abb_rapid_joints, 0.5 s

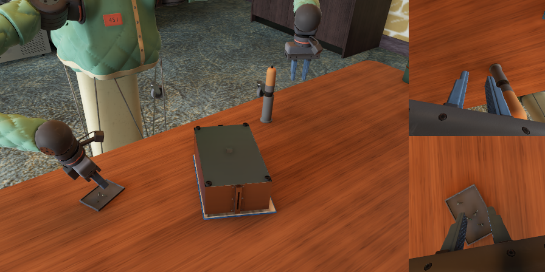R joints 47 69 -58 117 -88 72 -58, 632 -327 73, -3 43 -90, 99 13 3, 34. L joints 98 72 -100 117 91 -87 15, 658 422 213, 0 0 -100, -50 -87 0, 28. Torso joints 637. Camera 1476 -539 791, -68 46 -57, 56 83 0
T_ROB_R: MoveAbsJ [47.2,69.2,-58.4,117.1,-87.5,72.1,-57.6], vmax, fine, tool0;
T_ROB_R: g_MoveTo 34.3;
T_ROB_L: MoveAbsJ [98.1,72.2,-99.6,117.2,91.0,-87.0,14.7], vmax, fine, tool0;
T_ROB_L: g_MoveTo 28.4;
Set_torso [637.5];

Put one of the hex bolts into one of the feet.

T_ROB_R: MoveAbsJ [53.7,59.4,-61.5,103.9,-78.7,98.6,-88.6], vmax, fine, tool0;
T_ROB_L: MoveAbsJ [98.1,72.3,-99.5,117.3,91.0,-87.0,14.7], vmax, fine, tool0;
